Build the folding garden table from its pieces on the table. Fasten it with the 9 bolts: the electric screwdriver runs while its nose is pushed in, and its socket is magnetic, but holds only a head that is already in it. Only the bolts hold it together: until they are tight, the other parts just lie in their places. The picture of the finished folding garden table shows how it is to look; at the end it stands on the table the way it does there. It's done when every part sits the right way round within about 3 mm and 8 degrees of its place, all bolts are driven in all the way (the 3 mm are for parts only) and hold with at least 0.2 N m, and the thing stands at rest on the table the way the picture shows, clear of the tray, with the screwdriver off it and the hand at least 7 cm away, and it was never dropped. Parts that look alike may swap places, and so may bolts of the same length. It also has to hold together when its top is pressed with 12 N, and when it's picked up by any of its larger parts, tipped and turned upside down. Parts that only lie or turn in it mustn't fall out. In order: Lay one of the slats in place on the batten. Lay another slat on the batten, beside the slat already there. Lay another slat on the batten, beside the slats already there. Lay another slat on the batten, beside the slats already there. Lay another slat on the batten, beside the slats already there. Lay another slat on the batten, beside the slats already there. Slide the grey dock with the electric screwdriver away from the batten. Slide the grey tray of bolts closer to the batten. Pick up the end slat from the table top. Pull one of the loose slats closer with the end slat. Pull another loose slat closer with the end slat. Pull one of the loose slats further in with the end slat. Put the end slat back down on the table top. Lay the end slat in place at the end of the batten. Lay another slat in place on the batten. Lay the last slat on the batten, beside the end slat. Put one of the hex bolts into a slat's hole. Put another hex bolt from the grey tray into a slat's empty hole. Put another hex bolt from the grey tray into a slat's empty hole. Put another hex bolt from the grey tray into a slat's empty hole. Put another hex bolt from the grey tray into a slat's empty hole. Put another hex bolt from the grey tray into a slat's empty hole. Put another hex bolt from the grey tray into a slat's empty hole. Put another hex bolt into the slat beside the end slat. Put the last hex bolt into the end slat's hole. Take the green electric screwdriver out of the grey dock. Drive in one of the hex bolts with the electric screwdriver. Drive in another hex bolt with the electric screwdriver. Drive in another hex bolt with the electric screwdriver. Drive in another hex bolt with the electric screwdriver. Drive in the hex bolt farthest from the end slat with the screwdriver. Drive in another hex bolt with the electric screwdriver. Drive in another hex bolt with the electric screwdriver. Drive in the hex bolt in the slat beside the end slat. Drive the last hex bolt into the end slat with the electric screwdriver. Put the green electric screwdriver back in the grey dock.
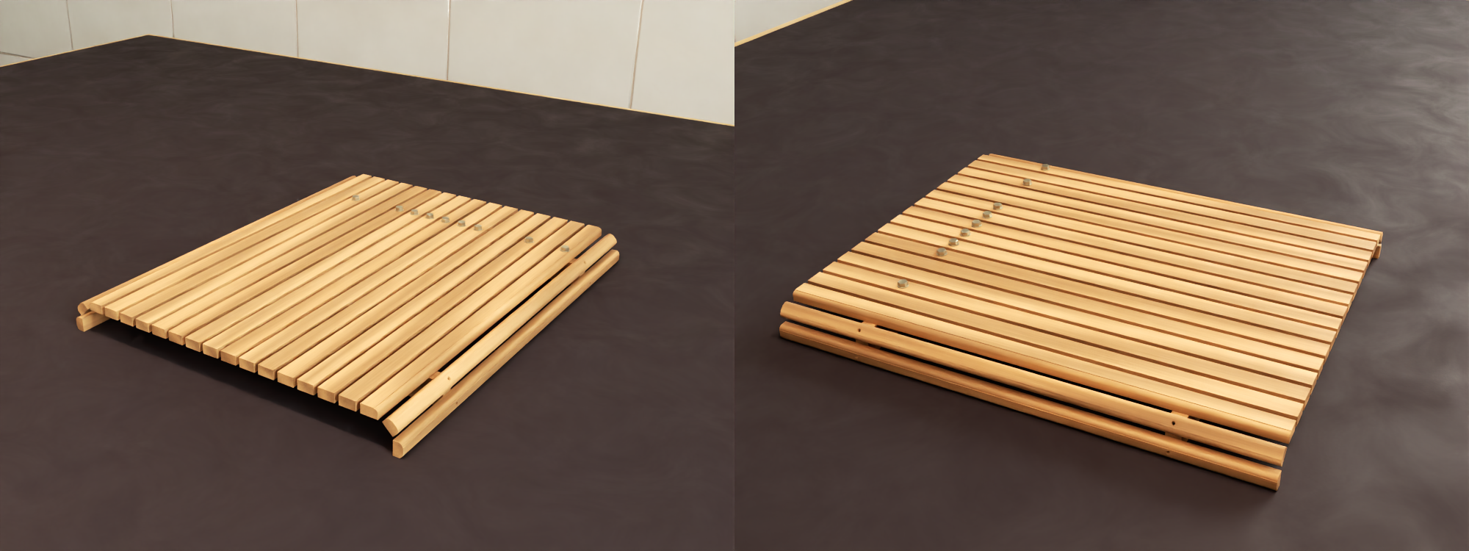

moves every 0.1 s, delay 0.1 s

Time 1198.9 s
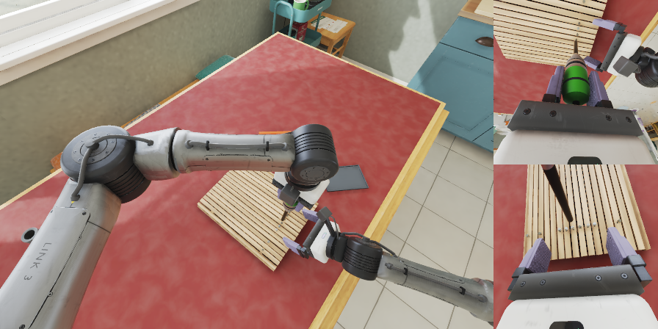C557 R533656296435555553564502577094e634611237 L524617302503600497578496437037e442574297 E500558

hold
L500499500
hold
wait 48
R500503500
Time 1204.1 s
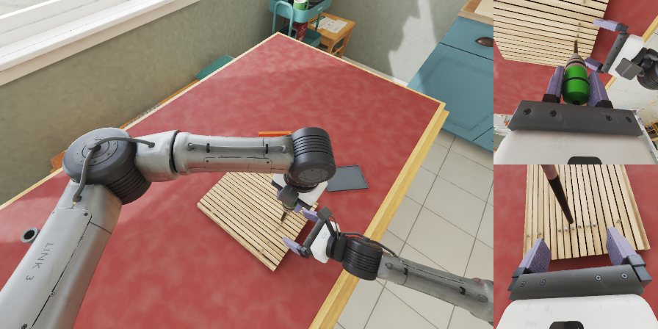C557 R533656296435555553564502577094e634611237 L523619302503600497578496437037e442574297 E500558

R500506500
R500507501
R499506501
R499505501
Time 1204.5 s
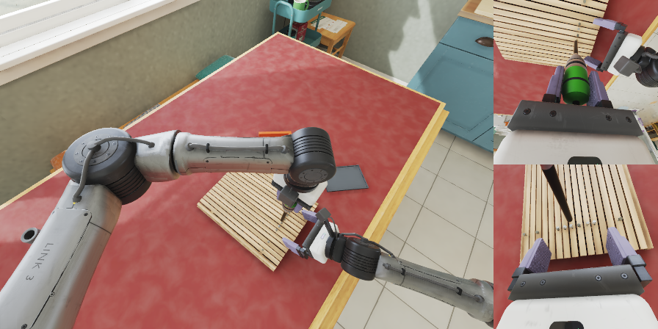C557 R533658296435555553564502577094e634612237 L523619302503600497578496437037e442574297 E500558

R500504500
hold
hold
hold
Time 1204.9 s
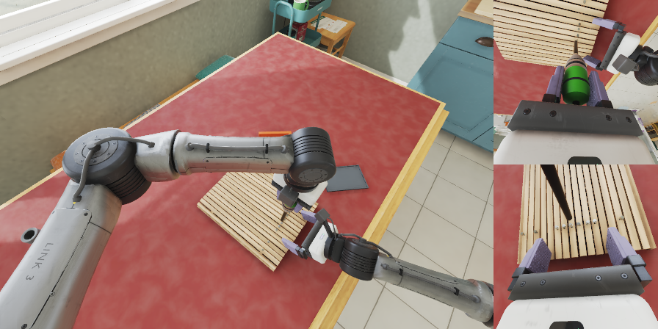C557 R533659296435554553564502577094e633613237 L524619302503600497578496437037e442574297 E500558

hold
hold
hold
hold
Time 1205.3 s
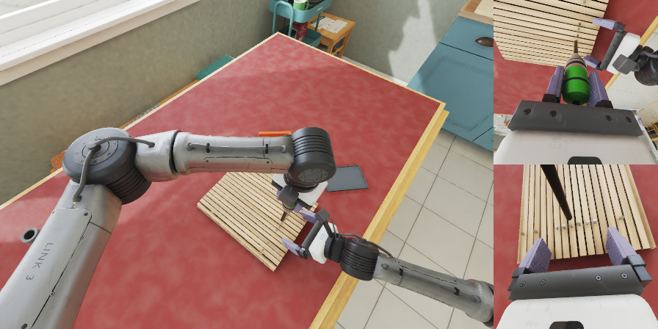C557 R533659296435555553564502577094e633613237 L524619302503600497578496437037e442574297 E500558

R500501500
hold
hold
hold
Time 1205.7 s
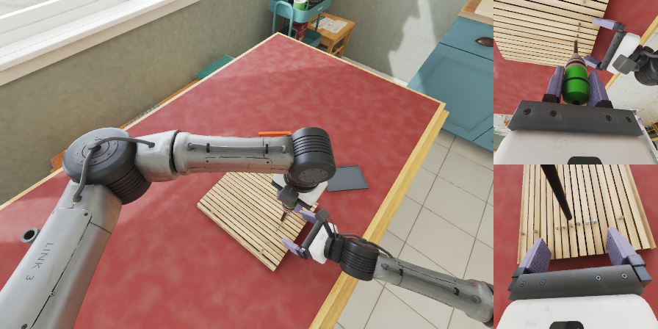C557 R533659296435554553564502577094e633613237 L524619302503600497578496437037e442574297 E500558

hold
hold
hold
hold
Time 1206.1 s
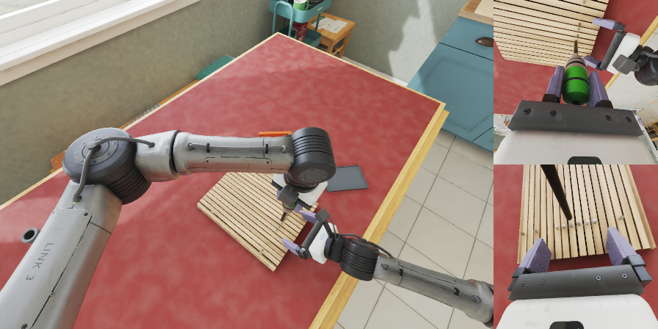C557 R533659296435554553564502577094e633613236 L524619302503600497578496437037e442574297 E500558

hold
hold
hold
hold
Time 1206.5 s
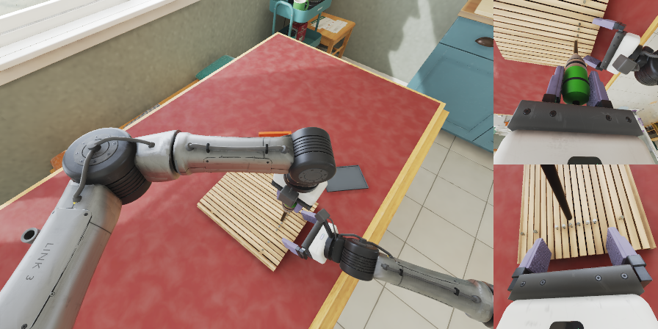C557 R533659296435554553564502577094e633613236 L524619302503600497578496437037e442574297 E500558

hold
hold
hold
hold
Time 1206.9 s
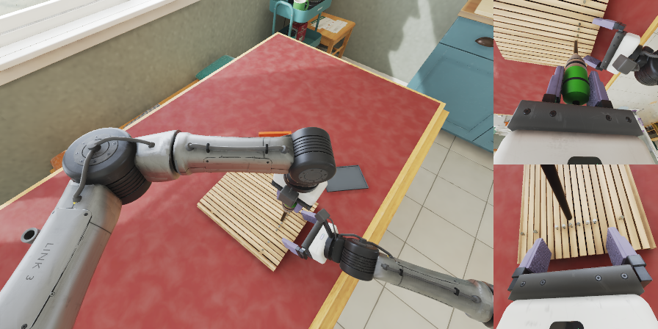C557 R533659296435554553564502577094e633613236 L524619302503600497578496437037e442574297 E500558

hold
hold
hold
hold
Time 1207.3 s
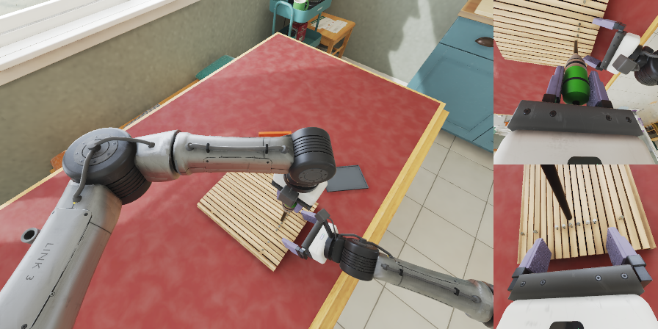C557 R533659296435554553564502577094e633613236 L524619302503600497578496437037e442574297 E500558

hold
hold
hold
hold
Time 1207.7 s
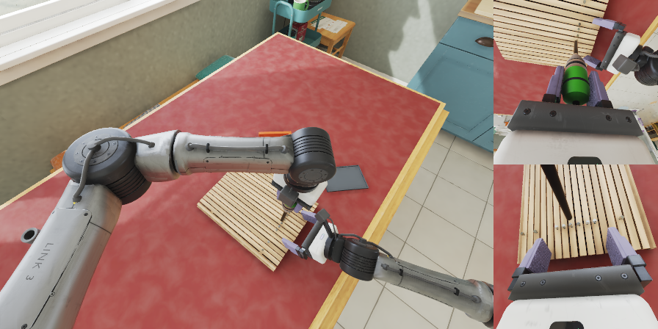C557 R533659296435554553564502577094e633613236 L524619302503600497578496437037e442574297 E500558

hold
hold
hold
hold
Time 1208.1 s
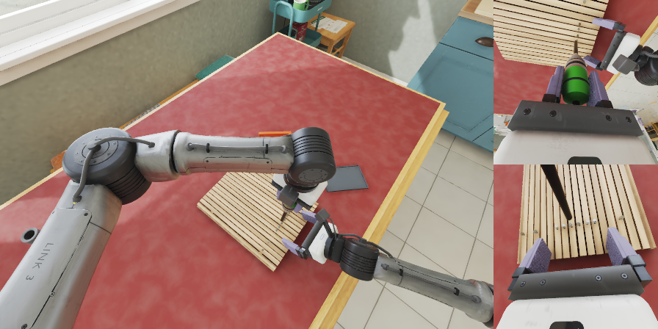C557 R533659296435554553564502577094e633613236 L524619302503600497578496437037e442574297 E500558

hold
hold
hold
hold
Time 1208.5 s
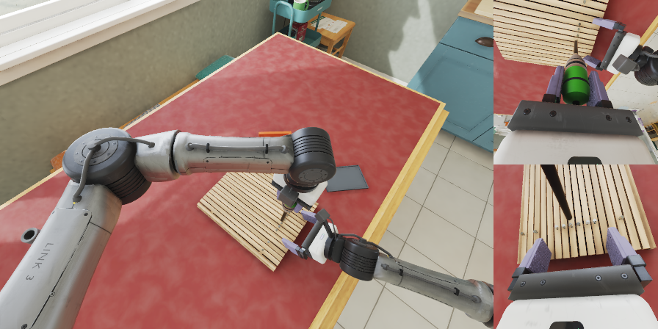C557 R533659296435554553564502577094e633613236 L524619302503600497578496437037e442574297 E500558

hold
hold
hold
hold
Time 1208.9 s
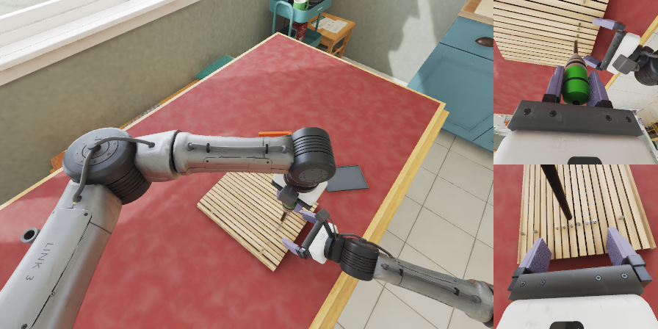C557 R533659296435554553564502577094e633613236 L524619302503600497578496437037e442574297 E500558

hold
hold
hold
hold
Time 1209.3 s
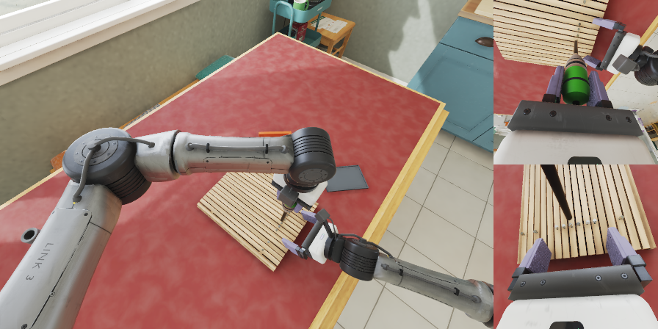C557 R533659296435554553564502577094e633613236 L524619302503600497578496437037e442574297 E500558

hold
hold
hold
hold
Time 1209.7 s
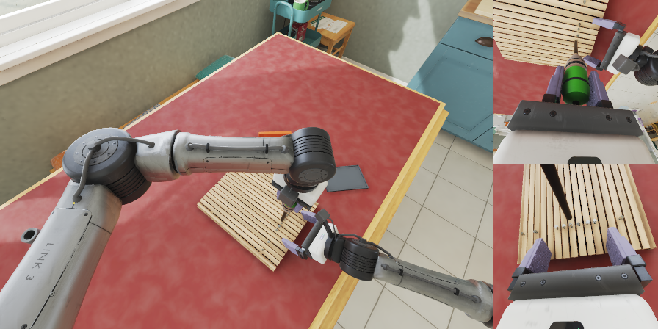C557 R533659296435554553564502577094e633613236 L524619302503600497578496437037e442574297 E500558

hold
hold
hold
hold
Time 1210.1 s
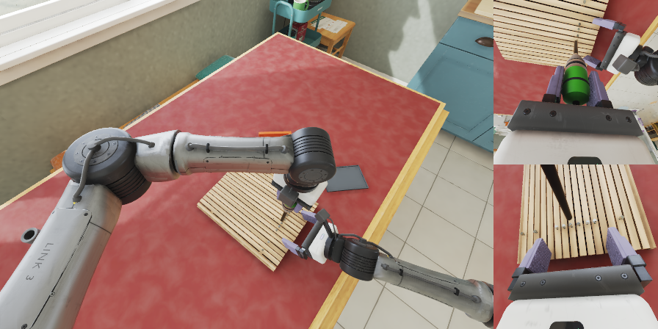C557 R533659296435554553564502577094e633613236 L524619302503600497578496437037e442574297 E500558

hold
hold
hold
hold
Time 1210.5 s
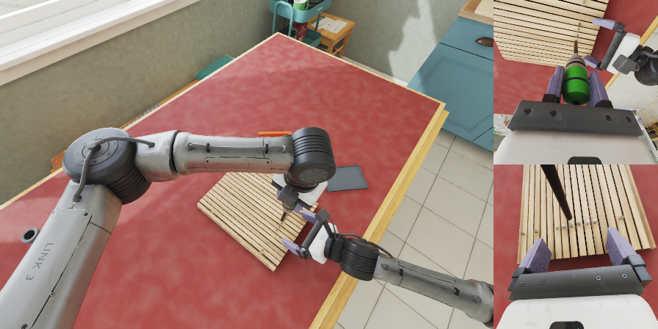C557 R533659296435554553564502577094e633613236 L524619302503600497578496437037e442574297 E500558

hold
hold
hold
hold
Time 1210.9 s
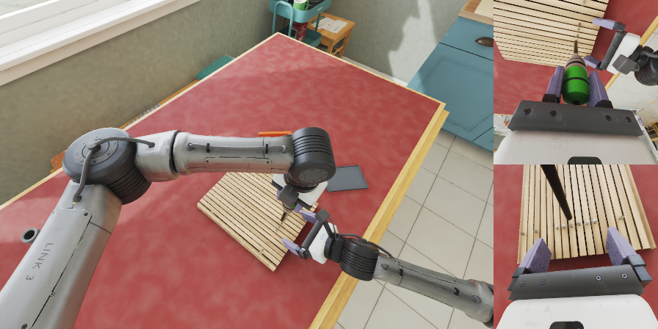C557 R533659296435554553564502577094e633613236 L524619302503600497578496437037e442574297 E500558

hold
hold
hold
hold
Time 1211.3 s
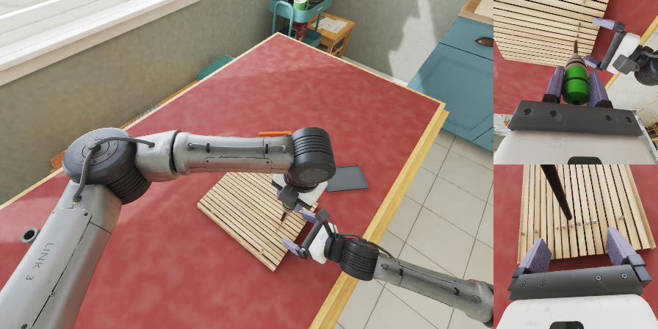C557 R533659296435554553564502577094e633613236 L524619302503600497578496437037e442574297 E500558

hold
L500500500
L500504499
L500508497
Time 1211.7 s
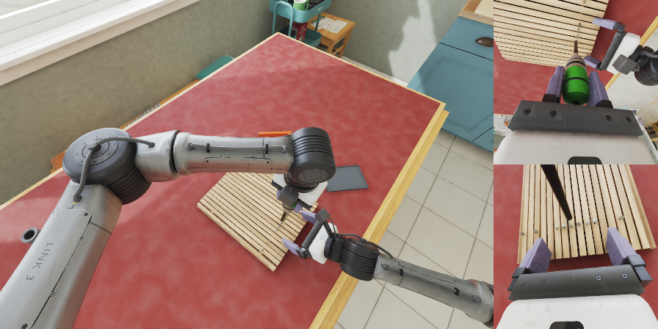C557 R533659296435554553564502577094e633613236 L524619302503600497578496437037e442574297 E500558

L500508497
L500504499
L500501500
hold
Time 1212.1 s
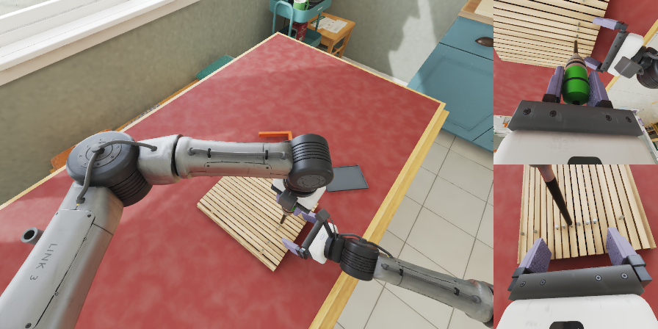C557 R533659296435554553564502577094e633613237 L524622301503600497578496437037e442576297 E500558

hold
hold
hold
hold
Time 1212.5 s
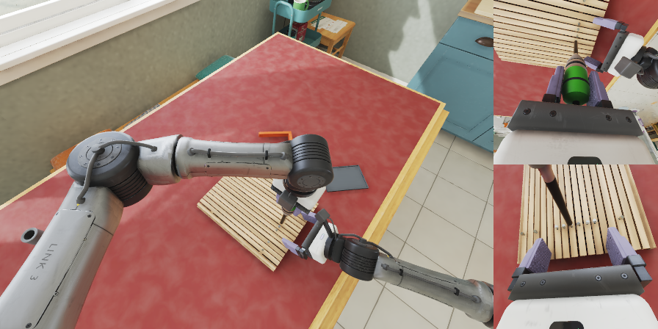C557 R533659296435554553564502577094e633613236 L524622301503600497578496437037e442576297 E500558

hold
hold
hold
hold
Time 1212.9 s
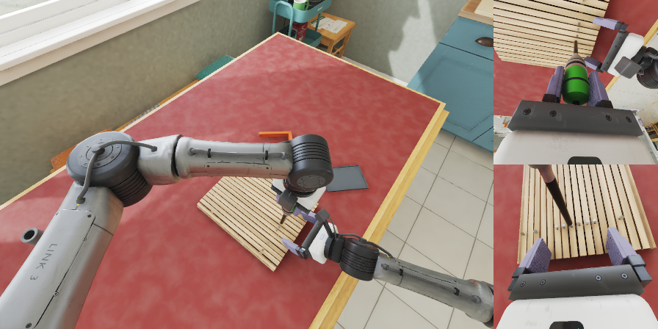C557 R533659296435554553564502577094e633613236 L524622301503600497578496437037e442576297 E500558

hold
hold
hold
hold
